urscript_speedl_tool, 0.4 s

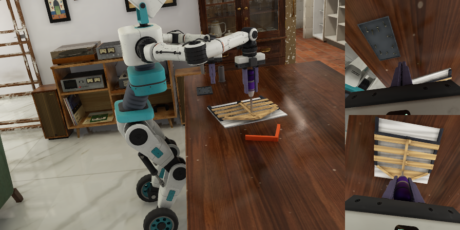R 305 520 1494, 0 100 -1, 98 1 20, 35. L 169 590 1921, -4 91 -41, 99 0 -11, 2. Base. Camera 663, -5 37 93, 99 13 0

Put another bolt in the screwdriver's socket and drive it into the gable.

speedl(in_tool([0.000, 0.000, 0.000, 0.00, 0.00, 0.00]), a=5) # right
rq_move(254) # right
speedl(in_tool([-0.072, 0.025, 0.017, -0.42, -0.93, -0.60]), a=5) # left
rq_move(255) # left
set_base([0.000, 0.000, 0.000])
